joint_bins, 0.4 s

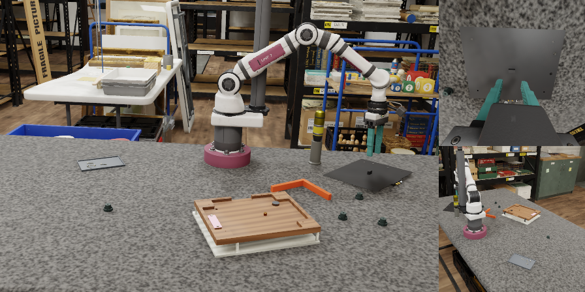R joints -81 48 76 -18 62 -157, 83 499 91, 3 5 -100, -68 73 1, 36. Camera 1596 27 608, -94 -3 -33, -5 100 4

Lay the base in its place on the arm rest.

125 145 125 130 115 127 116
